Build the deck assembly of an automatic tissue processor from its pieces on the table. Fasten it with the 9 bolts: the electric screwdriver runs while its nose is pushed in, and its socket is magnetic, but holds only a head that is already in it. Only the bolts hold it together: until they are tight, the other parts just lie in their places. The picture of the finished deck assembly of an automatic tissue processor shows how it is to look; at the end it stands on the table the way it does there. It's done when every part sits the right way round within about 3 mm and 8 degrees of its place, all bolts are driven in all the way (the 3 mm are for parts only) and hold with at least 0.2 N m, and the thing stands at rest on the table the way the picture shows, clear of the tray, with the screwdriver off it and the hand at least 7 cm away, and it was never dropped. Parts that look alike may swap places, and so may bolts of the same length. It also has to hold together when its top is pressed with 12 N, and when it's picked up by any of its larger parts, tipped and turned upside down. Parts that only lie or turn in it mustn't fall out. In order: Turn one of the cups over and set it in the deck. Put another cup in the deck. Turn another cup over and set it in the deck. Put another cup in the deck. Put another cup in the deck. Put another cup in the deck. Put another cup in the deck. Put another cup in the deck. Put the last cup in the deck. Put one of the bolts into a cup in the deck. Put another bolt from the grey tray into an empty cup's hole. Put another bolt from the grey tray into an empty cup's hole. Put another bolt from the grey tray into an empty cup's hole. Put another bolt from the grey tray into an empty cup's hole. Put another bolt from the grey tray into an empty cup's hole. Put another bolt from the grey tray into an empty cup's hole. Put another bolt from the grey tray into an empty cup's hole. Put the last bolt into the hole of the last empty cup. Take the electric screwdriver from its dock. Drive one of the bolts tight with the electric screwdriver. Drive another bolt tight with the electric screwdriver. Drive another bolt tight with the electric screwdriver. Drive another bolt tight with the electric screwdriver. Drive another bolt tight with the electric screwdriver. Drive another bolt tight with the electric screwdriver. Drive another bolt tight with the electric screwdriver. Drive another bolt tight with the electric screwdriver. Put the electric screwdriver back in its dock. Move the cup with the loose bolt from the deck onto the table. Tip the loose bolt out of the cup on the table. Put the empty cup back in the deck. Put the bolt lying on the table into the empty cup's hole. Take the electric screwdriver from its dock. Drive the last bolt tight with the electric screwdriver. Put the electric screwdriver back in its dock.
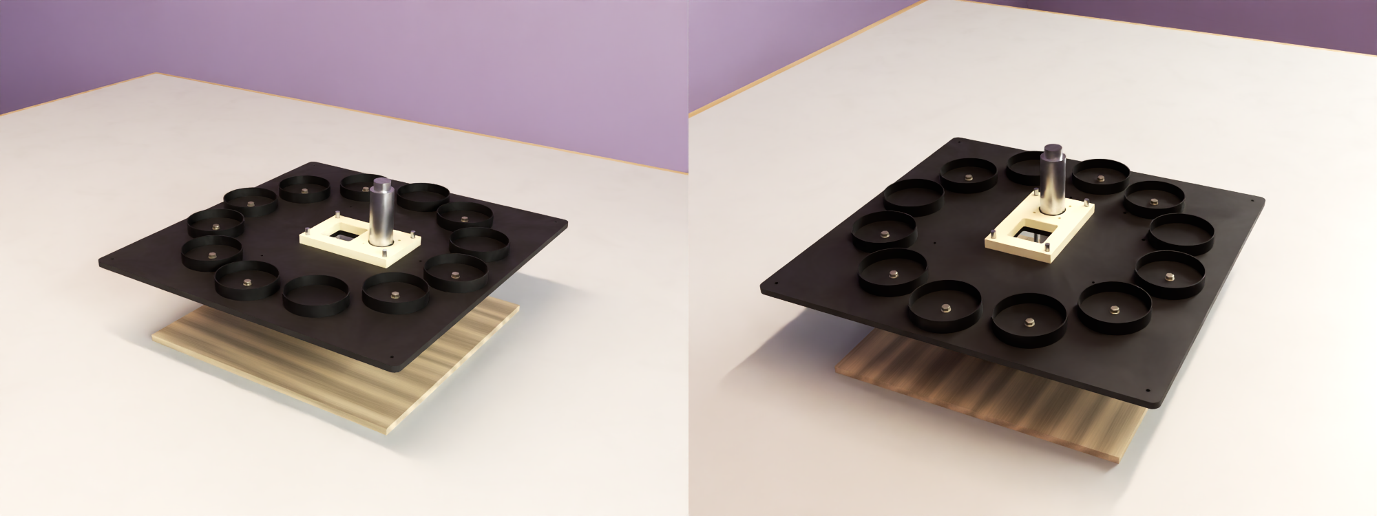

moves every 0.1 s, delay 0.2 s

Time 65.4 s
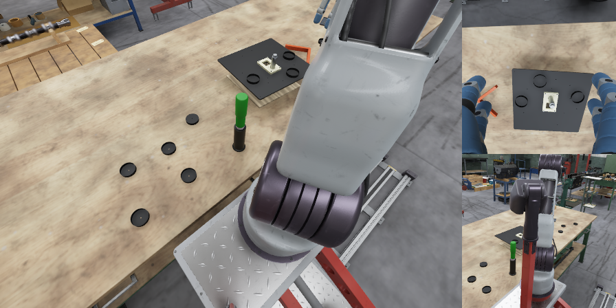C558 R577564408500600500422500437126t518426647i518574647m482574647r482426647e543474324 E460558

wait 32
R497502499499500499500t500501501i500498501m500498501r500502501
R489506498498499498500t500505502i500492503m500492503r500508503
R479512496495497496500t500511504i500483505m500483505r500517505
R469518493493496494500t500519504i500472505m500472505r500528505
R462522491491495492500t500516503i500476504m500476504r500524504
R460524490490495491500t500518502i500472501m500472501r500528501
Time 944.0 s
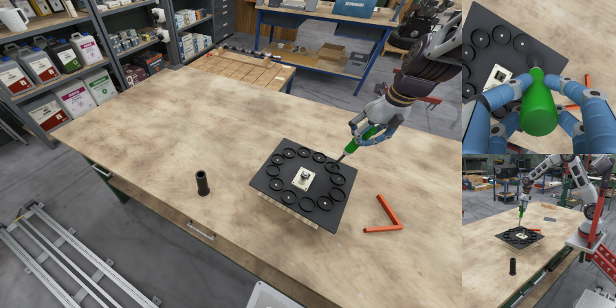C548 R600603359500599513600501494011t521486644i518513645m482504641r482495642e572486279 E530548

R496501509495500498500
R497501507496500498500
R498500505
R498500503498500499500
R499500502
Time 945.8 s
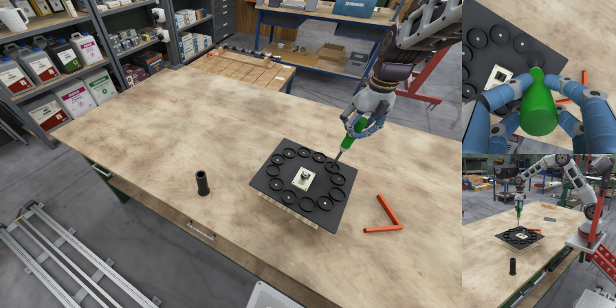C548 R598602365505600501600495494011t521486644i518513645m482504641r482495642e571492287 E530548

hold
hold
R500500500
R500501500
R500502500
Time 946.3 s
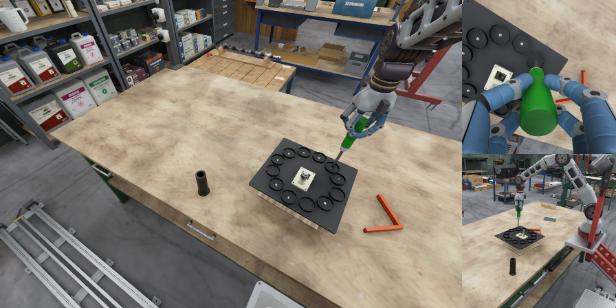C548 R598602365505600501600495494011t521486644i518513645m482504641r482495642e571492287 E530548

hold
hold
hold
R500500500
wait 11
R500499500
R500498500
hold
R501498500
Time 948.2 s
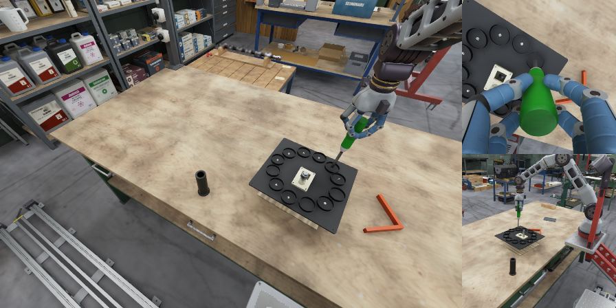C548 R598602365505600501600495494011t521486644i518513645m482504641r482495642e571492287 E530548

hold
hold
R500500500
R500501500
R500502500
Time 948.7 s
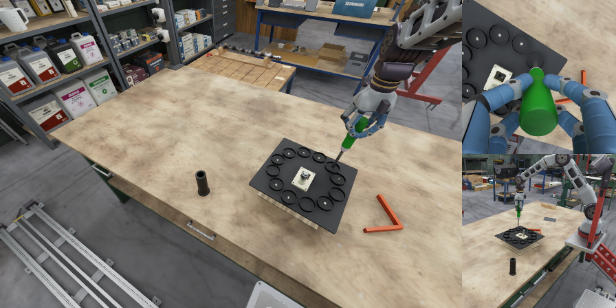C548 R598602365505600501600495494011t521486644i518513645m482504641r482495642e571492287 E530548

hold
hold
hold
R500500500
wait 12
R500498500
hold
hold
R500499499
hold
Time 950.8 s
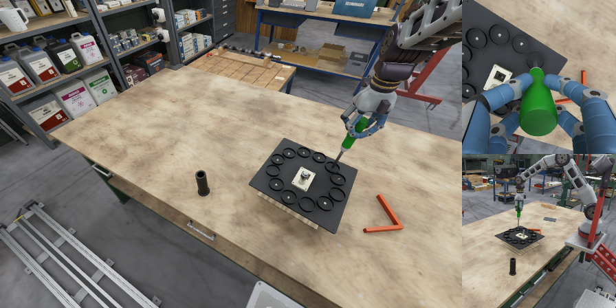C548 R598602365505600501600495494011t521486644i518513645m482504641r482495642e571492287 E530548

hold
R500500500
R500501500
R500502500
hold
R500501500
R500500500
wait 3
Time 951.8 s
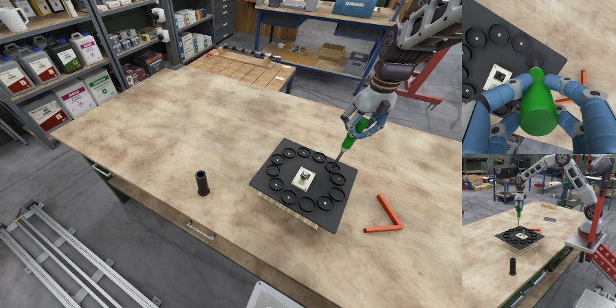C548 R598602364505600501600495494011t521486644i518513645m482504641r482495642e571492287 E530548

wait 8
R500499500
hold
R500498500
R500498501
R501498501
hold
R500500500
hold
R500501500
R500501500
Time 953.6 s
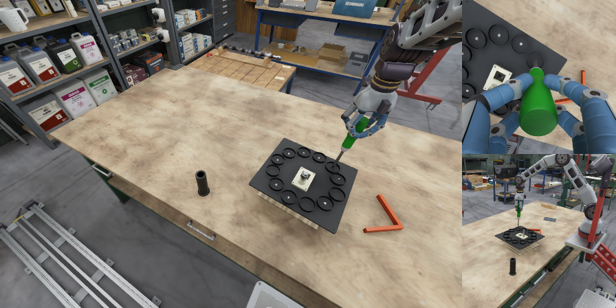C548 R598602365505600501600495494011t521486644i518513645m482504641r482495642e571492287 E530548

hold
hold
hold
hold
R500500500
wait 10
R500498500
hold
R499498500
R498499499
hold
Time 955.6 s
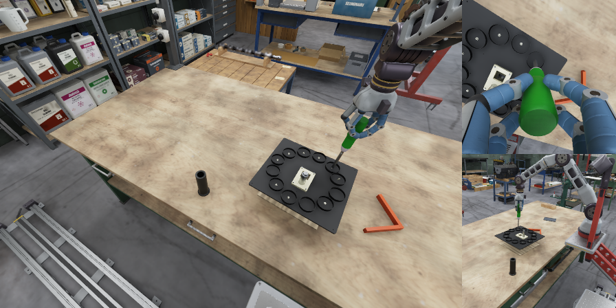C548 R598602365505600500600495494011t521486644i518513645m482504641r482495642e571492287 E530548

hold
R500500500
R500501500
R500501500
hold
R500501500
hold
R500500500
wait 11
R500499500
R500498500
hold
R501498500
R502499500
hold
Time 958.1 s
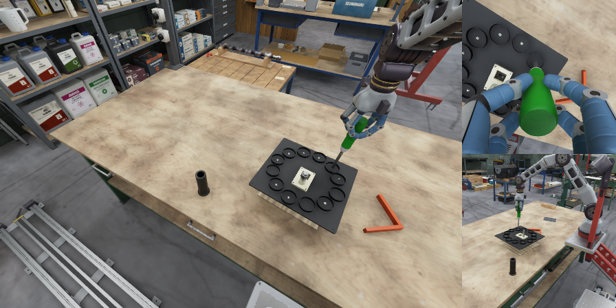C548 R598602364505600501600495494011t521486644i518513645m482504641r482495642e571491286 E530548

hold
R500500500
R500501500
R500502500
hold
R500501500
R500500500
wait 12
R500499500
R500497500
hold
R499499500
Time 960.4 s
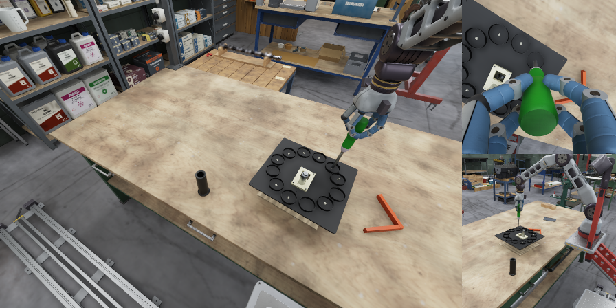C548 R599602364505600500600495494011t521486644i518513645m482504641r482495642e571492287 E530548

hold
hold
R500500500
hold
R500501500
hold
hold
hold
R500500500
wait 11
R500498500
hold
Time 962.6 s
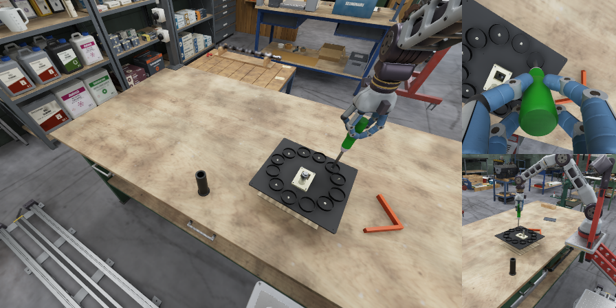C548 R598602364505600501600495494011t521486644i518513645m482504641r482495642e571492287 E530548

R500498501
hold
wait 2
R500500500
R500501500
R500502500
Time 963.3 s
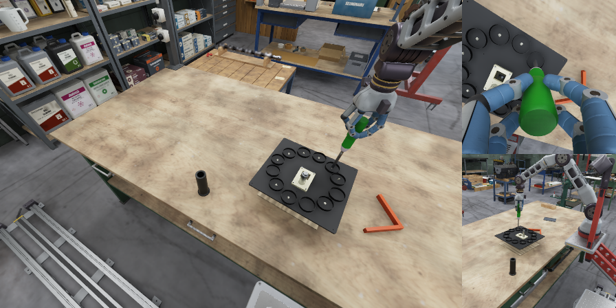C548 R598602365505600501600495494011t521486644i518513645m482504641r482495642e571492287 E530548

hold
hold
hold
R500500500
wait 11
R500499500
R500498500
R499498500
hold
hold
hold
R500500500
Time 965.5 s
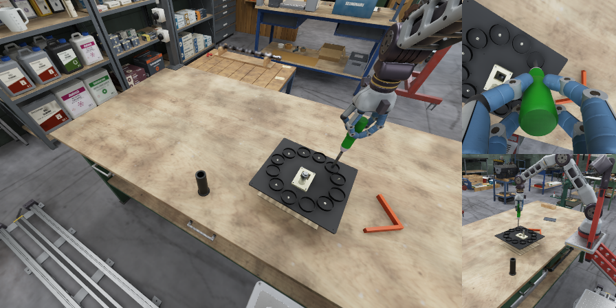C548 R598602365505600501600495494011t521486644i518513645m482504641r482495642e571492287 E530548

R500501500
R500501500
R500501500
hold
hold
R500500500
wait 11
R500499500
R500498500
hold
hold
R501499499
hold
R500500500
R500501500
